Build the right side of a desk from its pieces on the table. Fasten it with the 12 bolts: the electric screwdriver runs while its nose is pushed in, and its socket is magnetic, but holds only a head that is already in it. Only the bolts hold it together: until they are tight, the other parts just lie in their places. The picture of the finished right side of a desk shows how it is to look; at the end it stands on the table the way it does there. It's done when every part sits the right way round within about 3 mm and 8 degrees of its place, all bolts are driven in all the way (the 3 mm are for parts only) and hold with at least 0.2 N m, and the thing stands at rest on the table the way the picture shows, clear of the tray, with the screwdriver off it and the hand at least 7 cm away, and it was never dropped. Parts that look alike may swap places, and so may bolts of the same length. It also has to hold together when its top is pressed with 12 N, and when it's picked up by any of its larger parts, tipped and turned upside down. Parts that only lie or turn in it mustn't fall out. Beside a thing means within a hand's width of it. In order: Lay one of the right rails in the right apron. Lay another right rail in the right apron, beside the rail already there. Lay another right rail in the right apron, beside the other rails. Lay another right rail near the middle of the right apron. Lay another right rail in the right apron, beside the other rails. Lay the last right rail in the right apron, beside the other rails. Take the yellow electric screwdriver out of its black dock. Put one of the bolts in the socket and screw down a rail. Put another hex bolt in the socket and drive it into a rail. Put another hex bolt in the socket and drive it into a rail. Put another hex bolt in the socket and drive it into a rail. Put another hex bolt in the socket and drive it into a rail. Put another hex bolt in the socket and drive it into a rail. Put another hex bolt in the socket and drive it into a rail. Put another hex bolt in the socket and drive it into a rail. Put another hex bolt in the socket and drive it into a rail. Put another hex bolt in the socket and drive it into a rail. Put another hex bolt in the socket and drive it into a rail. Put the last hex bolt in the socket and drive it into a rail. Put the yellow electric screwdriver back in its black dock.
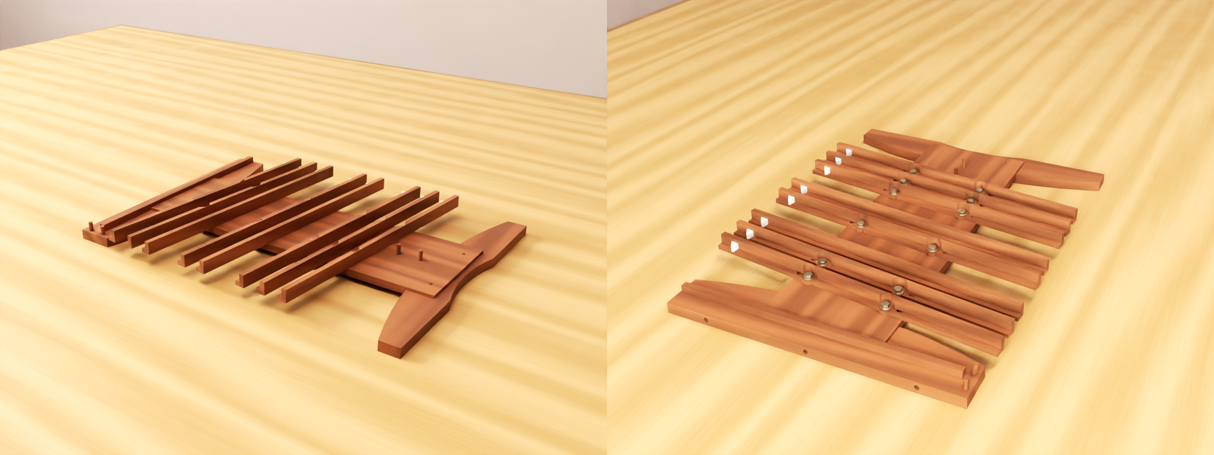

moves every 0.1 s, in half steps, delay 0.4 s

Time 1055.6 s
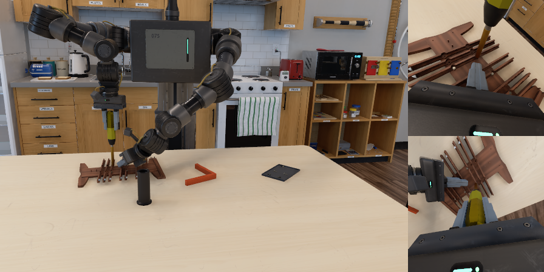C515 R414582567500600500400500508029e360484566 L421615562429557541550500587000e515537567

hold
R502508499
hold
hold
hold
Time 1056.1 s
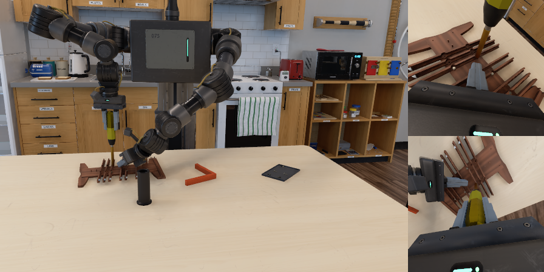C515 R414582567500600500400500508029e360484566 L421615562429557541550500587000e515537567

R500508500
hold
hold
hold
hold
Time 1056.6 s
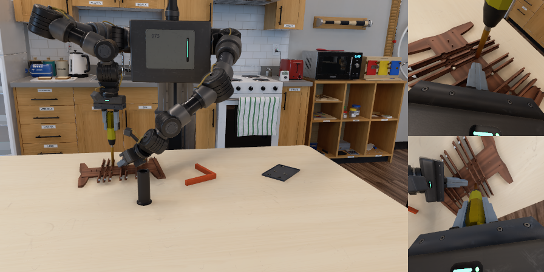C515 R414582567500600500400500508029e360484566 L421615562429557541550500587000e515537567

hold
hold
R500508500
hold
hold
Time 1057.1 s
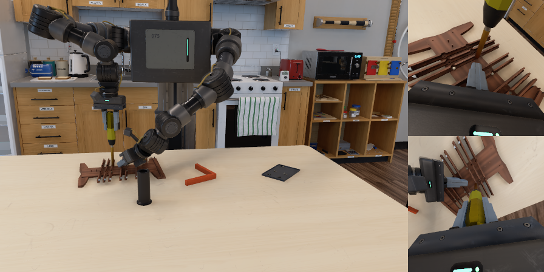C515 R414582567500600500400500508029e360485566 L421615562429557541550500587000e515537567

R500508500
hold
R502508499
hold
hold
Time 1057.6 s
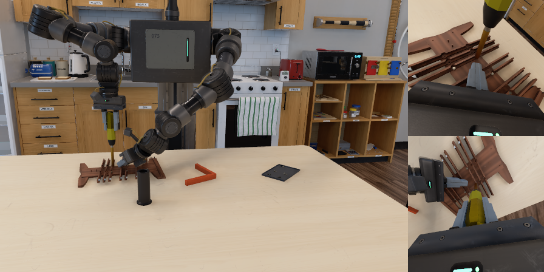C515 R414582567500600500400500508029e360485566 L421615562429557541550500587000e515537567

hold
hold
hold
hold
hold
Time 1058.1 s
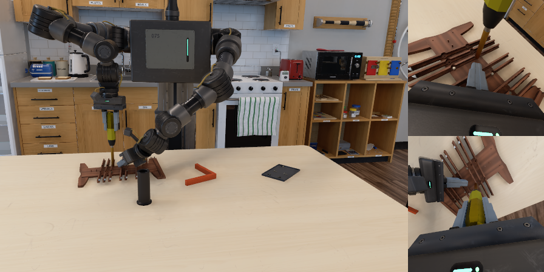C515 R414582567500600500400500508029e360485566 L421615562429557541550500587000e515537567

hold
hold
hold
hold
hold
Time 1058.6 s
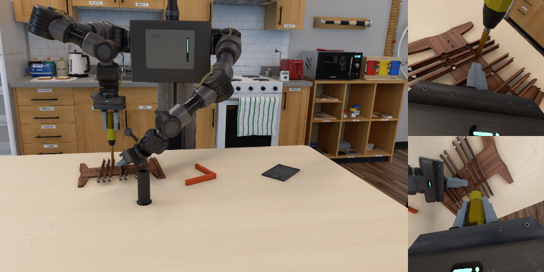C515 R414582567500600500400500508029e360485566 L421615562429557541550500587000e515537567

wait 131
R500504500
R500498500
R500490500
R502484499
R502478499
R500470500
R498480501 L502496499
L504486499499500498514
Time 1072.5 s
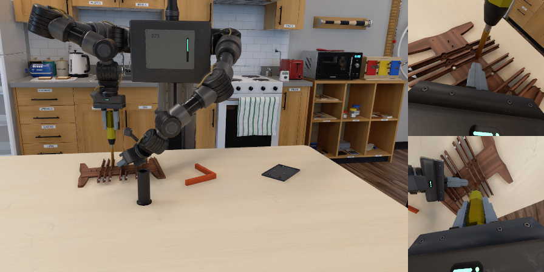C515 R414581567501600501400501508029e359484567 L421616562429557541550500587000e515537567

L509474494505494495509
L518466491511488489500
R502498501 L532466489522478482500
L546470485530470473500
L557480482539462467500
